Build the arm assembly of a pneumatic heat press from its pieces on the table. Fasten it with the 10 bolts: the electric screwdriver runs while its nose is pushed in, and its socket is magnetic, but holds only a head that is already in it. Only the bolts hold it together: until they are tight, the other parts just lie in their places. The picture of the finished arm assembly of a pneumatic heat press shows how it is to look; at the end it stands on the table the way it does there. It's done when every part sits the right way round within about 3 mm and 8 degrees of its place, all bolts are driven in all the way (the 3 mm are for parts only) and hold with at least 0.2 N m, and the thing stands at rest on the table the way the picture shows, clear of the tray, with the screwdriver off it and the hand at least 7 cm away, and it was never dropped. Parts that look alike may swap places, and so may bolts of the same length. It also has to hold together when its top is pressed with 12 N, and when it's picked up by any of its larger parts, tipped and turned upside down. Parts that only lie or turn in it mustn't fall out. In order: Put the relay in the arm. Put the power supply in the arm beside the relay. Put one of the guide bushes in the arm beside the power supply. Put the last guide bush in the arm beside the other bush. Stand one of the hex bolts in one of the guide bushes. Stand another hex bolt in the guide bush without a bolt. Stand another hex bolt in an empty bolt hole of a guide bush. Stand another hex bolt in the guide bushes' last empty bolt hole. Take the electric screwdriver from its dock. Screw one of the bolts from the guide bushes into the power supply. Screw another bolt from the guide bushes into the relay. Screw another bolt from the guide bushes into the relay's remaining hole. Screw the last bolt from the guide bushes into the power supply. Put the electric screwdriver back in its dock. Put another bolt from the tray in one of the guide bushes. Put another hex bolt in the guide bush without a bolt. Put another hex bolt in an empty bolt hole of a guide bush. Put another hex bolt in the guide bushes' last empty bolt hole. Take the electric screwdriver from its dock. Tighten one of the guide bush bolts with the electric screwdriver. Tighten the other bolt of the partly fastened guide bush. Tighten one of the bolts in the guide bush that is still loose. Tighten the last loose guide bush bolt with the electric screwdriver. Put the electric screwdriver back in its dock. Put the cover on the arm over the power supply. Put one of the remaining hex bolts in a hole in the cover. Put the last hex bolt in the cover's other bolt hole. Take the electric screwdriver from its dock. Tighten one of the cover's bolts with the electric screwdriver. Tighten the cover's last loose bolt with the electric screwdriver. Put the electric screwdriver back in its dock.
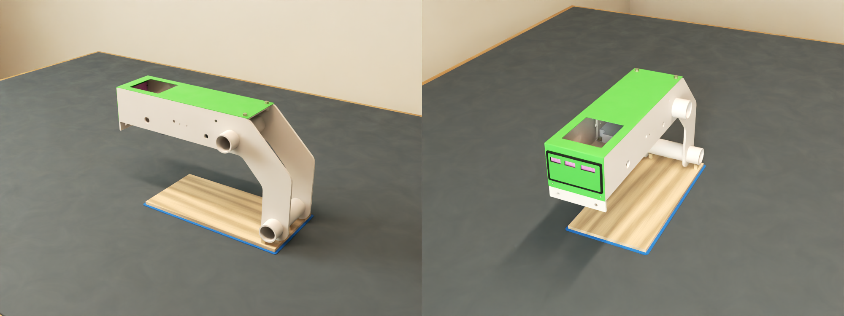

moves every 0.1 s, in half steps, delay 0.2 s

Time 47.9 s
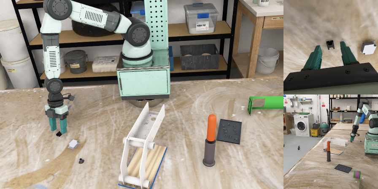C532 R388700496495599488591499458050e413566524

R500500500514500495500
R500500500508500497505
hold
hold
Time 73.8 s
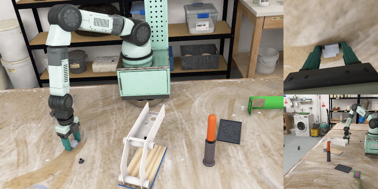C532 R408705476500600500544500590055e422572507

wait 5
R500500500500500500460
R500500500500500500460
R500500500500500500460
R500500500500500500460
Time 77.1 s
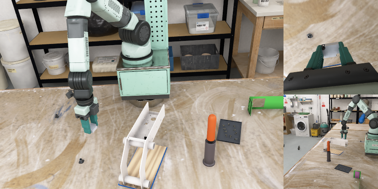C532 R439674468500600500540500592042e447545509

R594452476500496500500
R594454476
R592456476500498498500
R594456476500496500500
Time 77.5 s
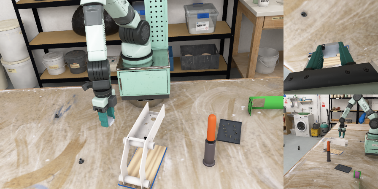C532 R459664463500600500539500592042e459539510

R596460476
R598468473502496500500
R602476471500496498500
R586502474500496498500
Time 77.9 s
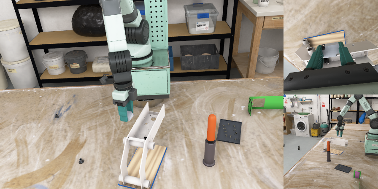C532 R480655457500600500536500593042e470535511

R557538483
R529558491
R514560497
R504544498
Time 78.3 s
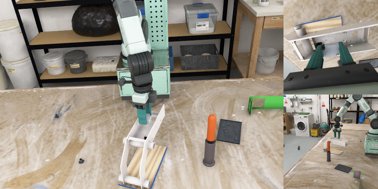C532 R493661453500600500535499594042e477540503

R502530500
R500516500
R502510500
hold
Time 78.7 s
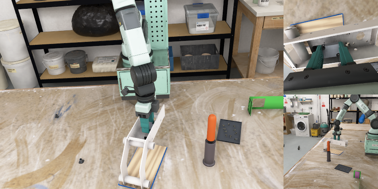C532 R494668453500600500535500594042e477544499

hold
R500500500
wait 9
R500504498
R502508498
R502510498
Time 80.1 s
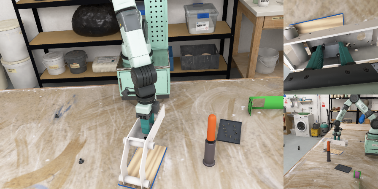C532 R494669453500600500535500594042e478545499

R502510500
R502510500
R502508500
R500506498
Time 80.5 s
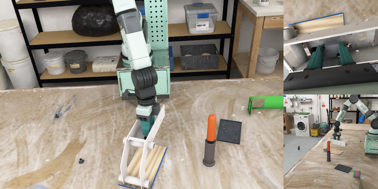C532 R494671453500600500535500594042e478546497

R500506500
R500504500
R500504500
R500504500
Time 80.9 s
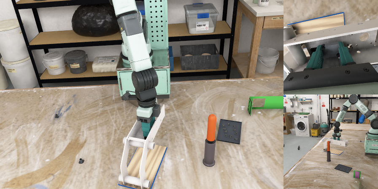C532 R495672453500600500535500594042e478547496

R500504500
R500504500
R500506500
hold
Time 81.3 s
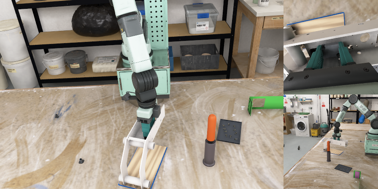C532 R495673453500600500535500594042e479547496

R500500500
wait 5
R500500500500500500514
R500500500500500500505
hold
hold
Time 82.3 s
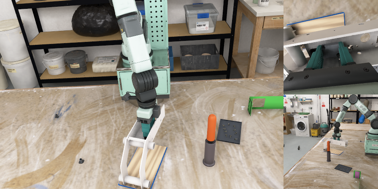C532 R495673453500600500535500594048e479547496

hold
hold
R500498500
R500486500
R500474500
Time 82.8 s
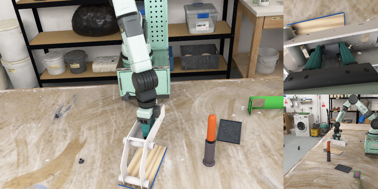C532 R495673453500600500535500594047e479547496

R498466500
R496466500
R498478502
hold
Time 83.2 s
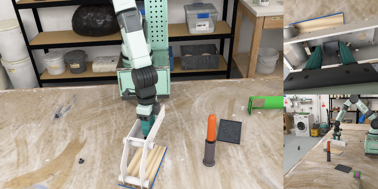C532 R494668453500600500535500594047e478543500

R500500500
hold
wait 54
R500494500
R498474500
